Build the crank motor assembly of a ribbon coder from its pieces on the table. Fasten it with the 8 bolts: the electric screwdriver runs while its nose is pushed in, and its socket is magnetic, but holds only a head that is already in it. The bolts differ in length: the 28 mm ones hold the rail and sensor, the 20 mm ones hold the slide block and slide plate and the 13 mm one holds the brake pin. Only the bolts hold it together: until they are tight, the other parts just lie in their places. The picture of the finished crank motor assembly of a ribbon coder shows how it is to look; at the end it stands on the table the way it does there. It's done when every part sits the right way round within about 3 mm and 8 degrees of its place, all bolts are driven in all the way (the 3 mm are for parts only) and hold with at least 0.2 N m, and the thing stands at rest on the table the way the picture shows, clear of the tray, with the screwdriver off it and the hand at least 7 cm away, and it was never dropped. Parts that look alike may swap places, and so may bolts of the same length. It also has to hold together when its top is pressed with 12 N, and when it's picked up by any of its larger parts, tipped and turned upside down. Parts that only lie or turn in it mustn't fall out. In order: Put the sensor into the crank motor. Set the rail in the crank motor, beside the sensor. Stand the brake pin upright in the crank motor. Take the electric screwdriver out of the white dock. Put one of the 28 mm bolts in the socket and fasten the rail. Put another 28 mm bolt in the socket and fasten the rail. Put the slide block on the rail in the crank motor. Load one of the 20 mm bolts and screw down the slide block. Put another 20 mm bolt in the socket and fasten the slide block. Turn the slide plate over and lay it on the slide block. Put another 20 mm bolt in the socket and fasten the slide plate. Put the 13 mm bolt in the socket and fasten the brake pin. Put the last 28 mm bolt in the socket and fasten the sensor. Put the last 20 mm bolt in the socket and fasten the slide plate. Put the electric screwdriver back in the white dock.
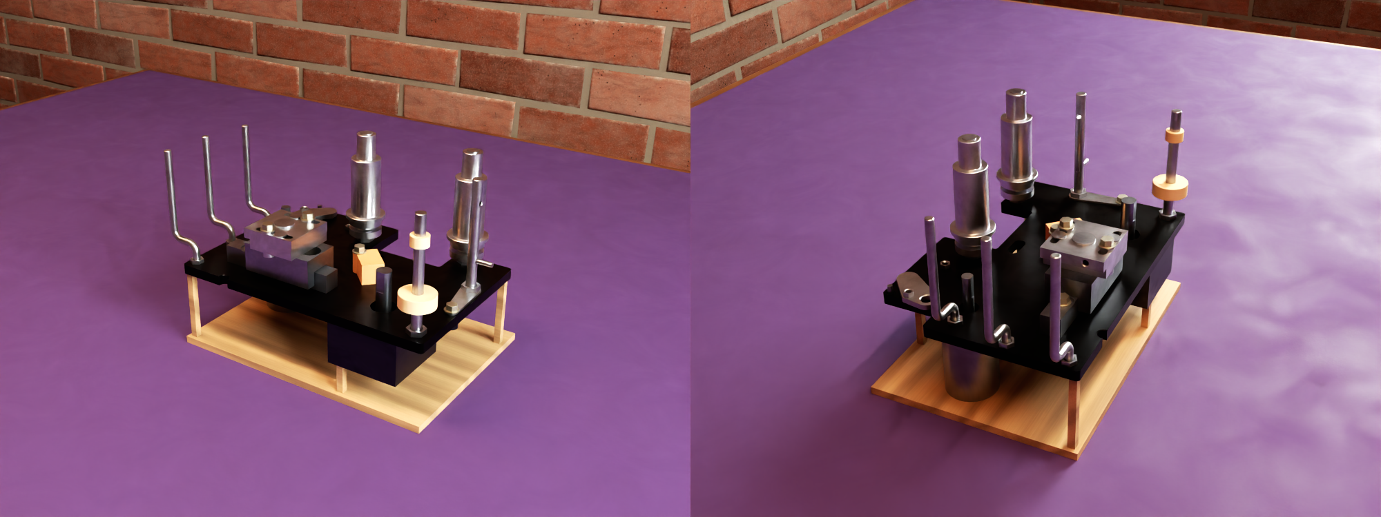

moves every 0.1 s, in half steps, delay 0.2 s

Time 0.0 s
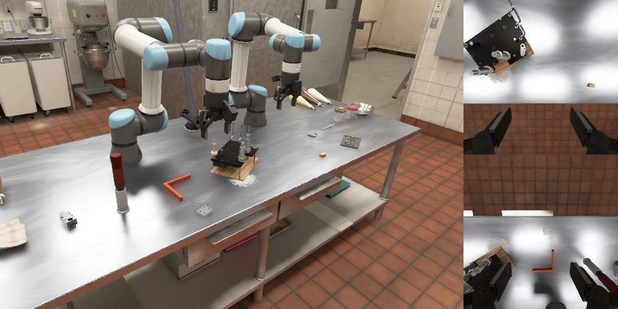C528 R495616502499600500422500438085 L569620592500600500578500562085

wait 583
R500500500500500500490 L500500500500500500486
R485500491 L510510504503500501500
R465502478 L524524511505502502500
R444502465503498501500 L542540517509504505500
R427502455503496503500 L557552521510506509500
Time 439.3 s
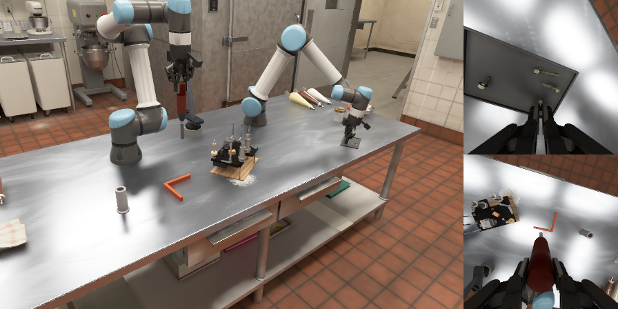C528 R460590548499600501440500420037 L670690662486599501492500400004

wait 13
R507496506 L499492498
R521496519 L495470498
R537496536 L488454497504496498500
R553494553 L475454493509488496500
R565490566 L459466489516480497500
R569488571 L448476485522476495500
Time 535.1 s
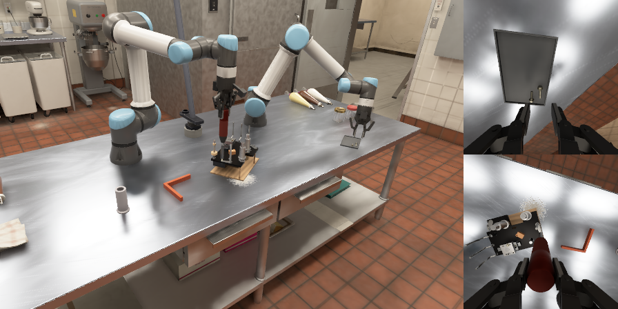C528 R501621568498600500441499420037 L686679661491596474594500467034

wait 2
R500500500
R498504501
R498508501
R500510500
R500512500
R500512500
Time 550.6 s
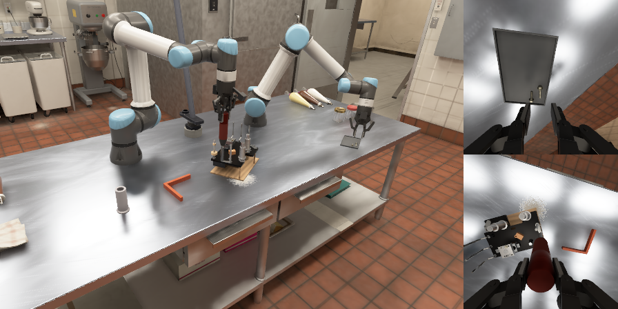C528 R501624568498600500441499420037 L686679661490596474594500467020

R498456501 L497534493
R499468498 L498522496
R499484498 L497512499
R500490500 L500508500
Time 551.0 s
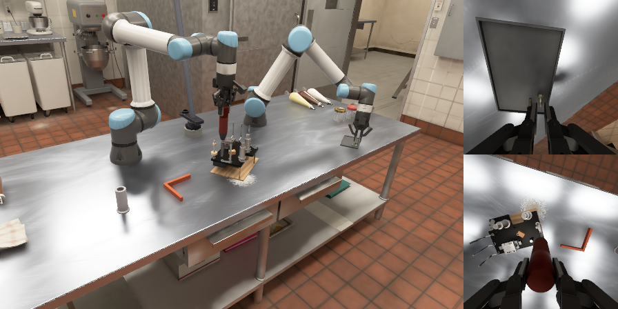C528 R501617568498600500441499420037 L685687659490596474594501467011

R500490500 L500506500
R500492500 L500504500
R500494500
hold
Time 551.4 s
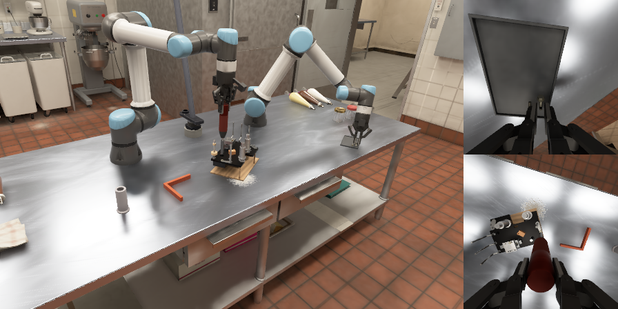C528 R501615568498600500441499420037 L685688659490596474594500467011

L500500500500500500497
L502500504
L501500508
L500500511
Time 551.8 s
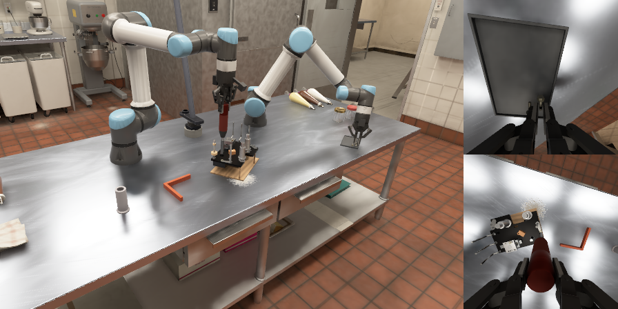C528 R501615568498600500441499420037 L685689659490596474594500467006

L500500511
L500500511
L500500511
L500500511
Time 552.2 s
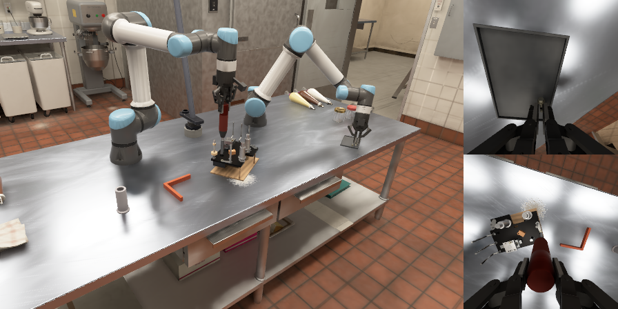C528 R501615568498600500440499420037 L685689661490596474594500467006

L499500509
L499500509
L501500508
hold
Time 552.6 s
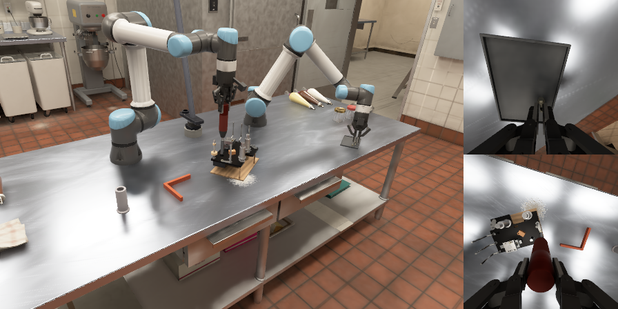C528 R501615568498600500441499420037 L685689664490596474594500467006

L500500500500500500505
L498502496
L497504493
L498504494
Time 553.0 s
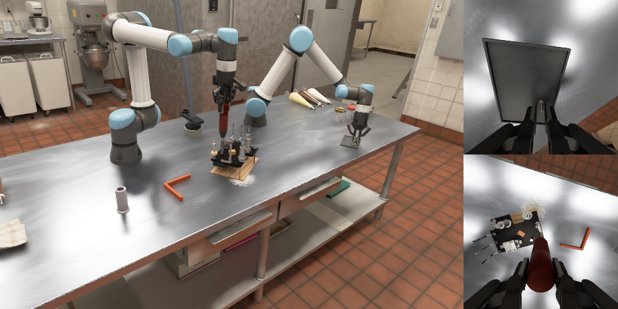C528 R501615568498600500441499420037 L685689664490596474594500467011

L499504498
hold
hold
hold
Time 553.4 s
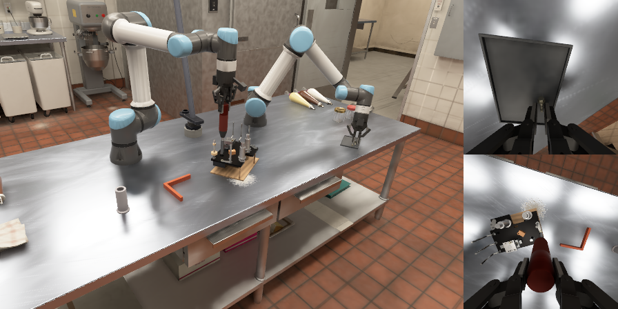C528 R501615568498600500441499420037 L684690663490596474594500467011

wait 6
L500500500500500500489
hold
hold
hold
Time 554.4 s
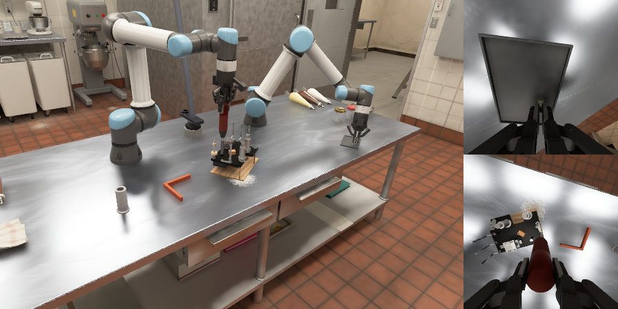C528 R501615568498600500441499420037 L684689663490596474594500467004

hold
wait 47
R503494501 L500496500
R517486508 L496478500
R532474519 L489460494503500501500
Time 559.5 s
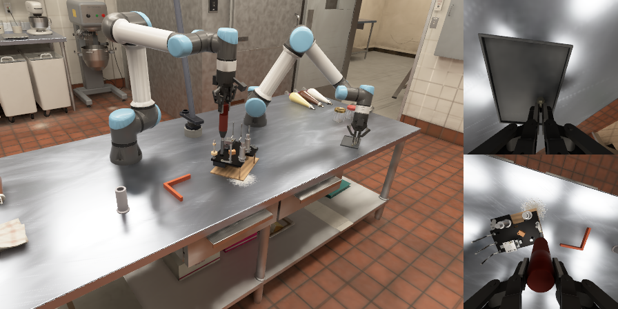C528 R501615568498600500440499420037 L684689663490596474594500467004

R547462530 L469454483510494502500
R557454537 L447460473518488506500
R567450539 L429472465525484507500
R571450539 L420482460528482510500
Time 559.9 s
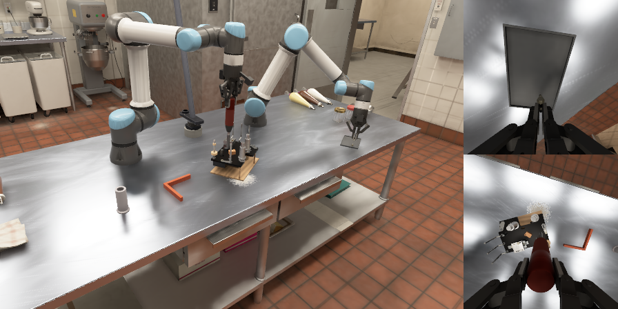C528 R511608574498600499441498420037 L678680660490597479596504472004

R575454544 L415486458530480509500
R578460545 L413486459530480509500
R581470548 L412486457528480510500
R583480552 L414484456529480512500
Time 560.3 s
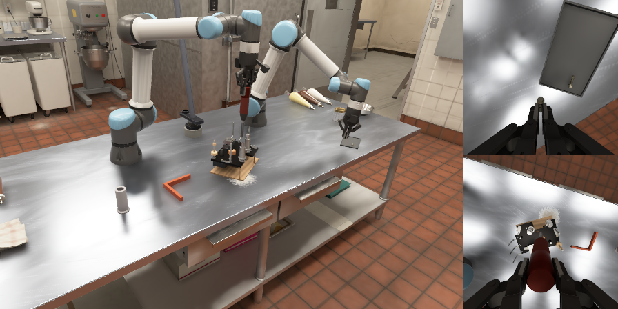C528 R527598584498600499440498420037 L660677651486599499598514488004

R582488550 L415484458529480512500
R580494546 L414484456531480511500
R573498539 L414484456529480512500
R562502534 L413484454529480512500
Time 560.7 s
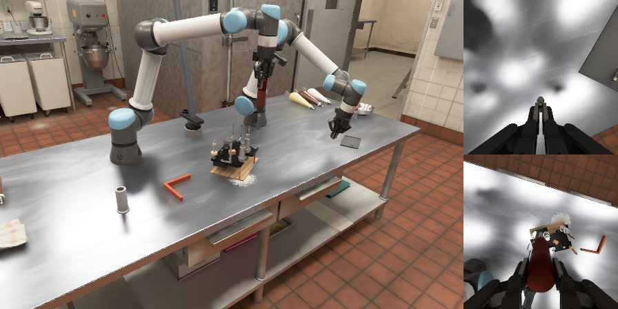C528 R545595594498600499441498420037 L641673642478596517598521507004

R546510526 L411486453529480512500
R529516516 L411488455529480512500
R514516507 L414488456528480510500
R505510502 L414486456528478510500
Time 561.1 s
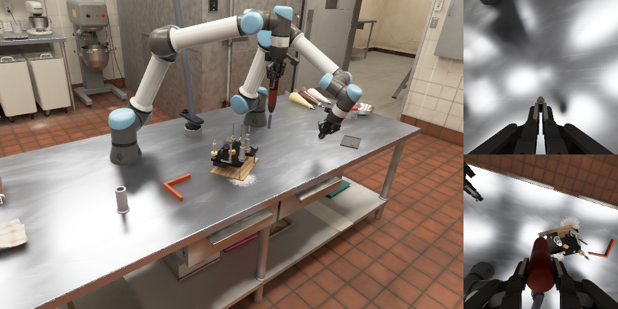C528 R555597600498600499440498420037 L622670632468589533594524526004

R502506499 L412484457529478512500
R502502499 L412482457529478512500
R502502499 L411482455529478512500
L414484456529480512500
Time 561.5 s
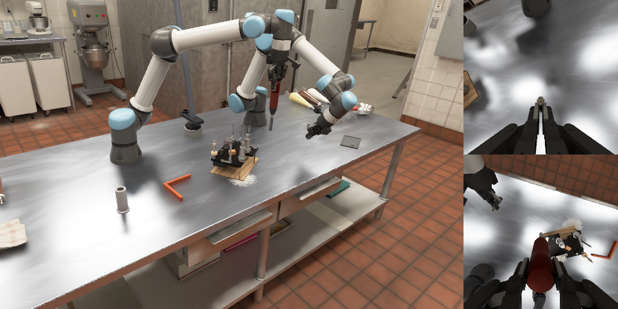C528 R556599601498600500440498420037 L603666623457578545587522545004

L414486456530478513500
L415486454530478513500
L415486454529478512500
L416486455529478512500
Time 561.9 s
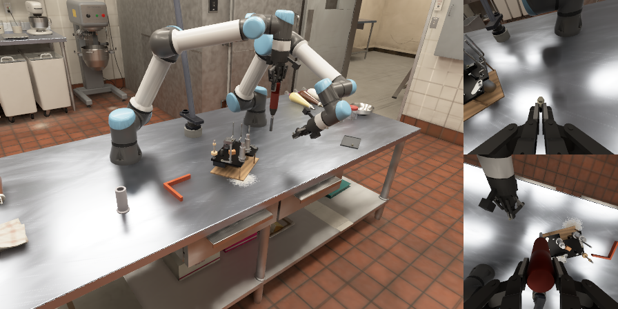C528 R556600600498600499440498420037 L586663614446566553578517560004

L419484458529478512500
L420482460528480510500
L431484464523482508500
L446490471518486507500
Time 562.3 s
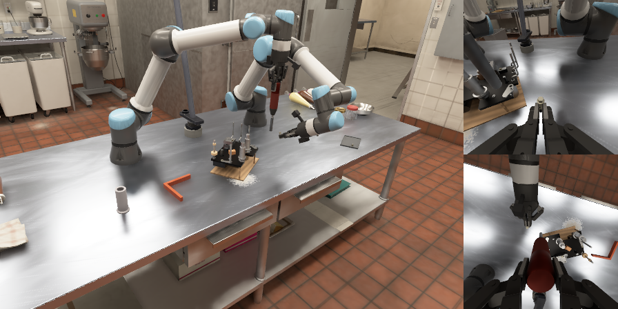C528 R556600600498600499440498420037 L566659604433548556567505574004

L465494478512488508500
L477496486509492505500
hold
hold
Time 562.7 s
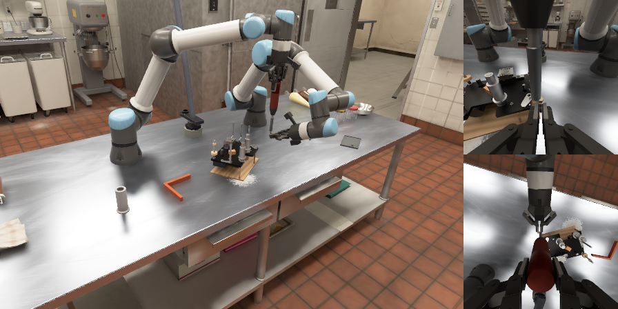C528 R556600600498600500440499420037 L557657599427540555560500580004

L500500500
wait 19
R498498501
R497500503
R493502505
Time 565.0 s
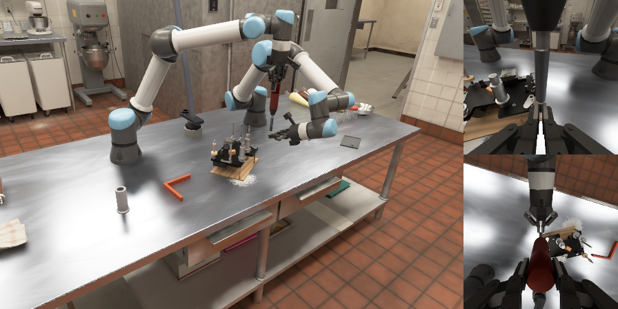C528 R556600600498600500440499420037 L557657599427540555560500580004

R495504504
R498502501
R500502500
R500502500500498500500
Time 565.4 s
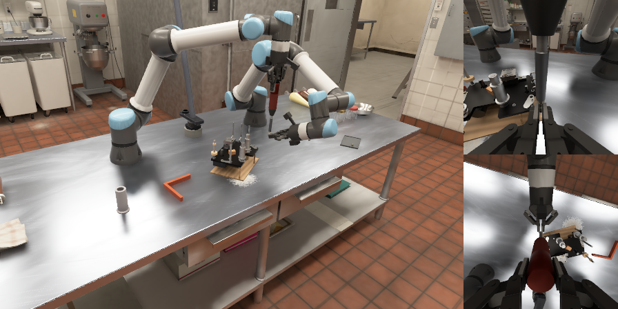C528 R556601601498600500441499420037 L557657599427540555560500580004

R498500501500486500500
R500500500500470500500
R500500500500462500500
R500500500500462500500
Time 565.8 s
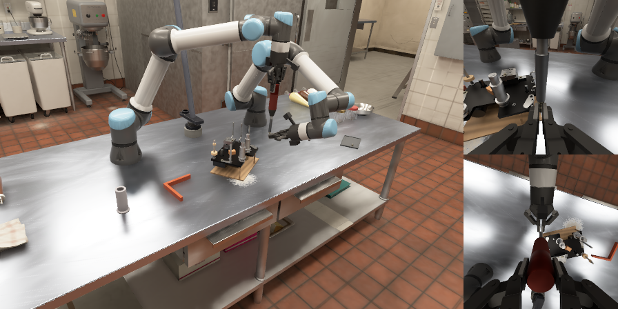C528 R555601601498600499447499415037 L557657599427540555560500580004

R500498500500462500500
R500498500500462500500
R500500500500462500500
R499498503500464500500
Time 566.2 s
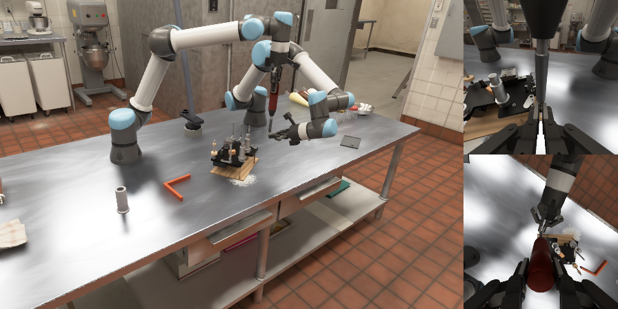C528 R555601601498600499470499405037 L557657599427540555560500580004

R499498503500462500500
R498496501500462500500
R500496500502462499500
R500496500502462499500
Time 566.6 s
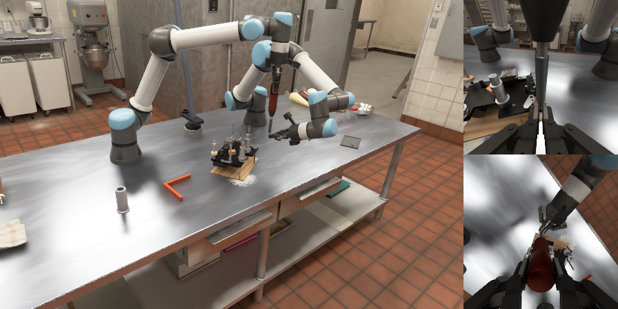C528 R555602602498600499499499400037 L557657599426539555560500580004

R500496500500462500500
R498496501500462500500
R498496501500462500500
R500496500500464500500
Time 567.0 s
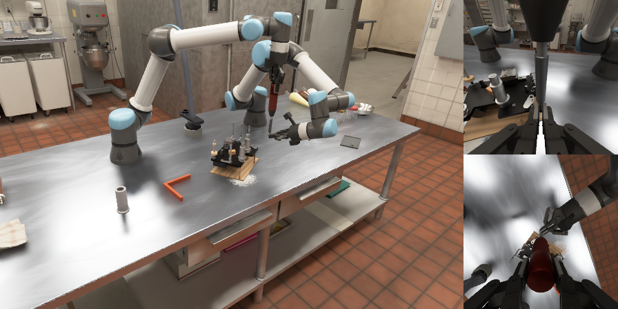C528 R555602602499600499528499404037 L557657599426540555560500580004

R500498500500462500500
R500498500502464499500
R500498500500478500500
R500500500500492500500
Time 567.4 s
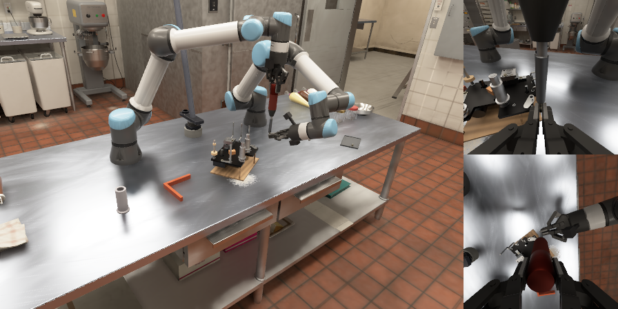C528 R555602602499600499558500418037 L557657599427540555560500580004

hold
R498502501
hold
hold
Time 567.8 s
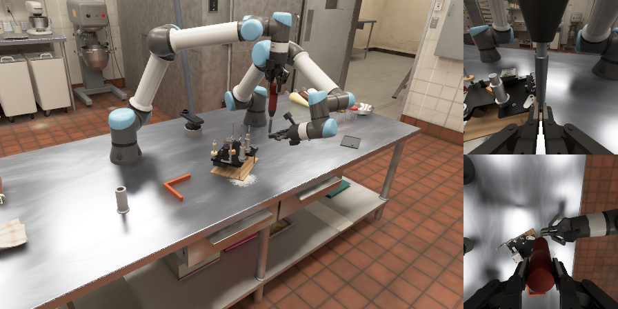C528 R555602602499600499563500422037 L557657599427540555560500580004

hold
hold
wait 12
L500500500500500500514
L500500500500500500512
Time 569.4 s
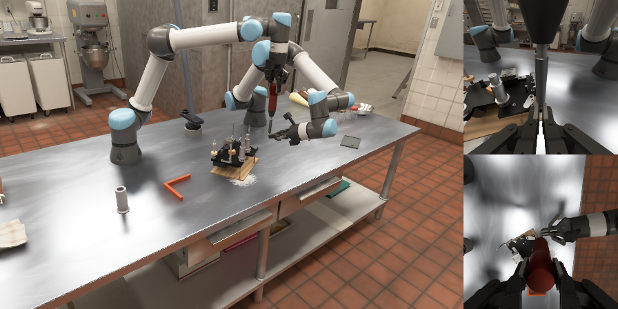C528 R555602602499600499563499422037 L557657599427540555560500580004

hold
hold
hold
hold
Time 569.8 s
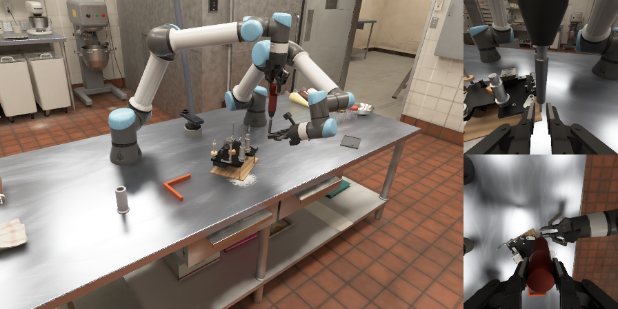C528 R555602602499600499563500422037 L557657599427540555560500580018

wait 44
R497496493 L507498495
R486496473 L525496487
R476496449 L546494485501496497516
R465496428 L559498496503488492500
R451496416 L568504512505480485500
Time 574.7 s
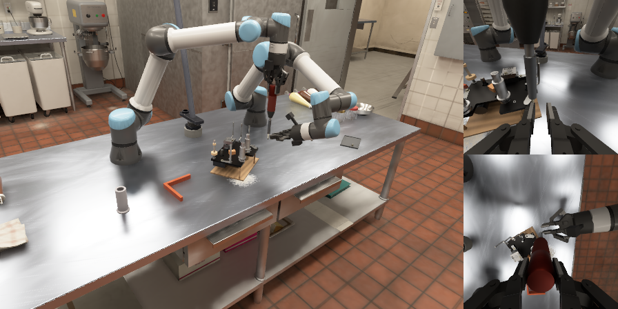C528 R553602598499600499563500422037 L561657597427540555560500580018

R437496423 L571510529505476481500
R424498443 L572510537506474478500
R409500480 L573514539505472476500
R403500513 L573516539505472476500
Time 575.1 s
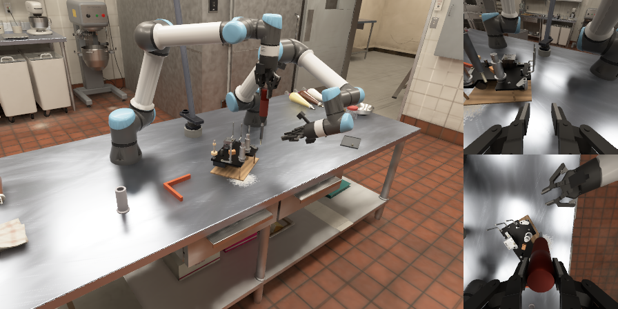C528 R539603580500600500563500422037 L577658602424548543543489589034

R410500534 L569516540505472476500
R423504539 L567516541507472475500
R443510531 L569514540507472475500
R465516519 L572516541505472476500
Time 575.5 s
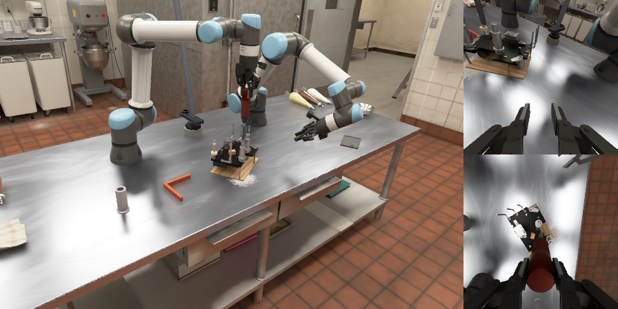C528 R520604585500600499563499422037 L593662611425559529520478596034

R481522510 L572514541505472476500
R490522507 L572514541506474473500
R495518504 L574512542506474473500
R498510501 L574512540505472476500
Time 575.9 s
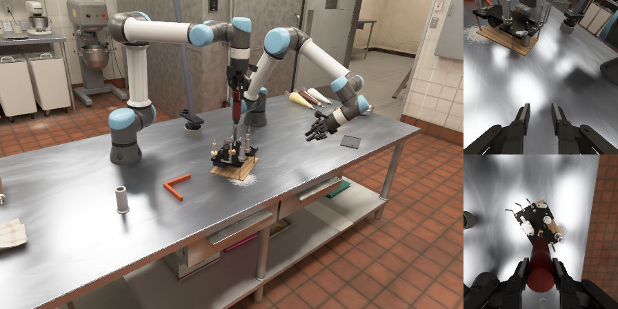C528 R514609588499600499563500422037 L609665620432571517495472596034

R500504500 L576512540505472476500
R498502501 L576514540507472475500
R498502501 L574514540507472475500
L574516540507472475500
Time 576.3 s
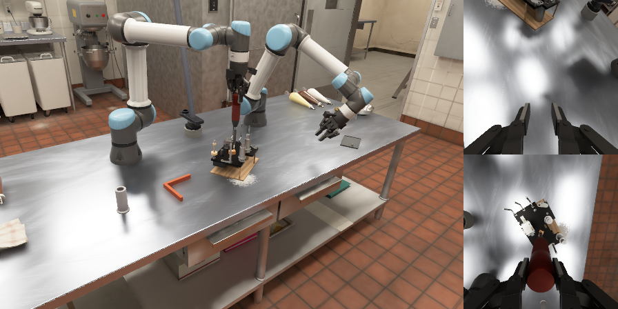C528 R514611588499600499563500422037 L623668628441580508473471592034

L572516541507474475500
R500498500 L572516541506472473500
L572514541507472475500
L570512542507474475500
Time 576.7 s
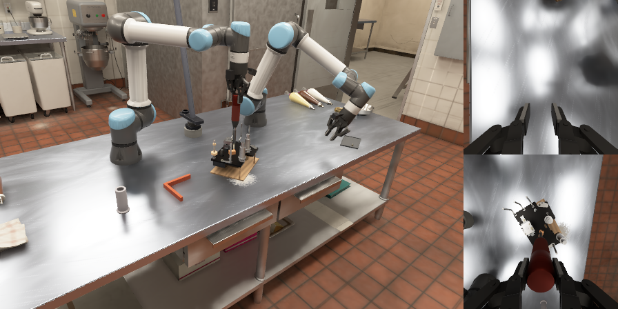C528 R514611588499600499563500422037 L640671637455589501449474582034

L570514542507472475500
L567514541505472476500
L571514539507474475500
L573512539507472475500
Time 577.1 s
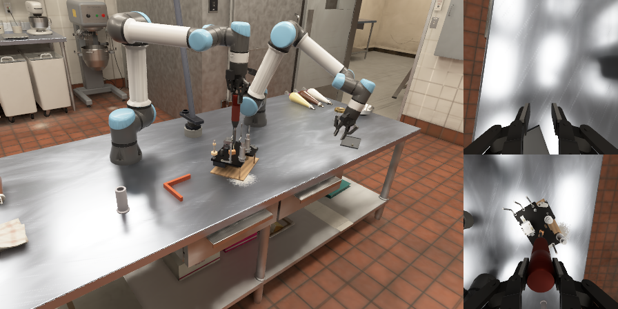C528 R514611588499600499563500422037 L657675648473596497427482565034

L573514539507472475500
L567510535506476478500
L556510529505480481500
L542508523504484483500
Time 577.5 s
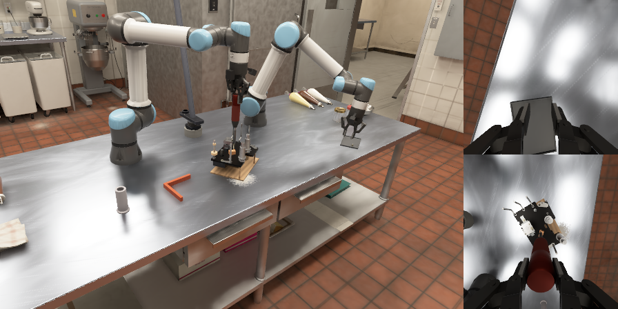C528 R514611588499600499563500422037 L673677656490600498413492548034

L530508515503488488500
L518504506501494493500
L507502501
hold
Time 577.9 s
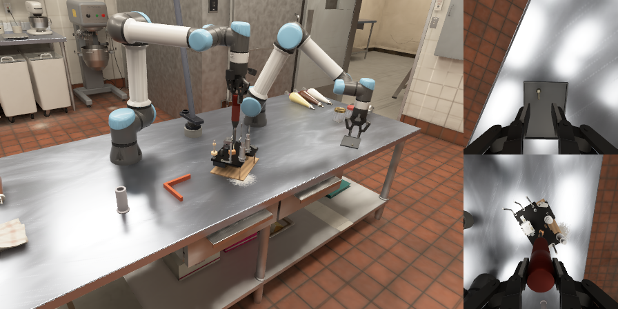C528 R514611588499600499563500422037 L680679660499600500408499540034

L500500500502500499500
hold
hold
hold
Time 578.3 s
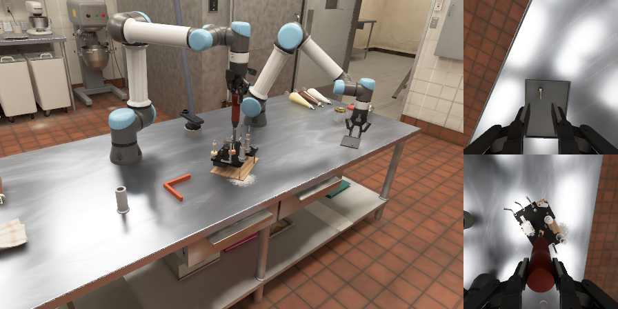C528 R514611588499600499563500422037 L680679660500600500408500539034

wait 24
R500498500
R501502502
R501504502
R501504502
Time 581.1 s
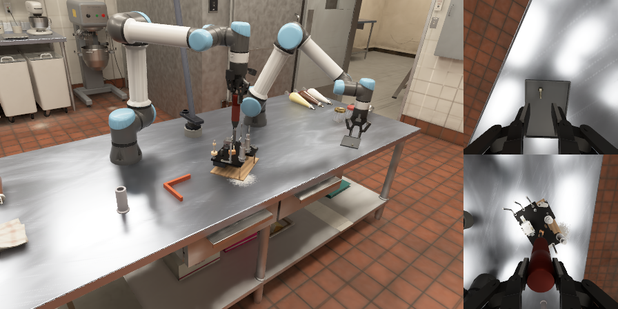C528 R514612588499600499563500422037 L680679660500600500408499539034

R501504502
R500506500
R500506500
hold
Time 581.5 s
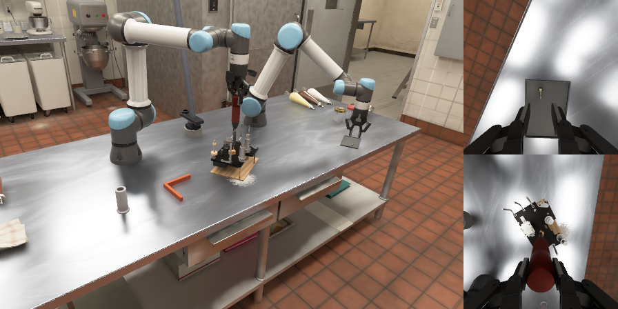C528 R514613589499600499563500422037 L680679660500600500408499539034

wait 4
R500500500
R500504500
R500506500
R500506500
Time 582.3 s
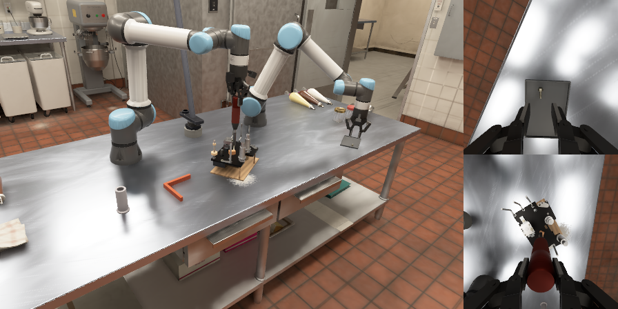C528 R514614589499600499563500422037 L680679660500600500408499539034

R500504500
R500504500
R500504500
R500504500
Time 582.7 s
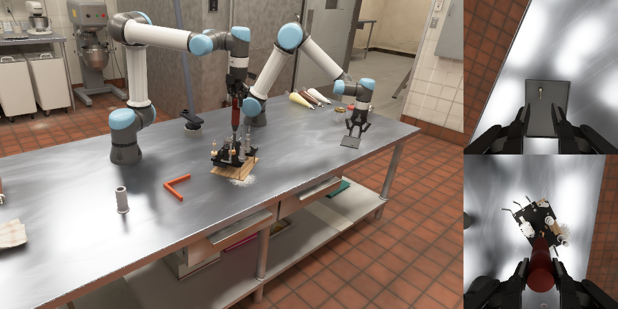C528 R514616589499600499563500422037 L680679660500600500408499539034

R500506500
R500506500
R500504500
R500504500
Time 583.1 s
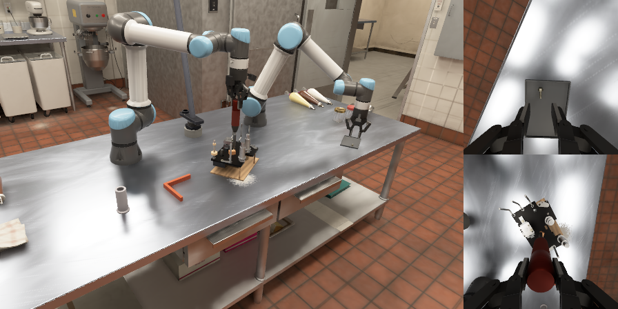C528 R514618589499600499563500422037 L680679660500600500408499539034

R500506500
R500508500
hold
R500506500
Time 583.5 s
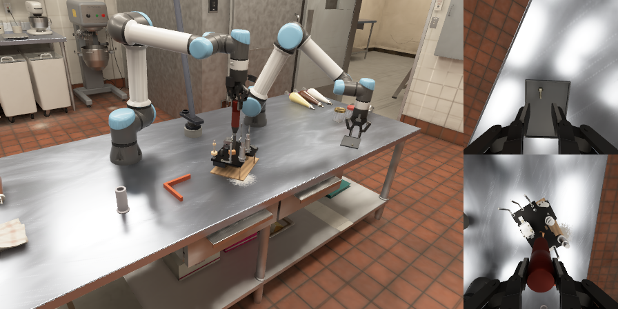C528 R514619589499600499563500422037 L680679660500600500408499539034

R500508500
R500508500
R500508500
R500508500
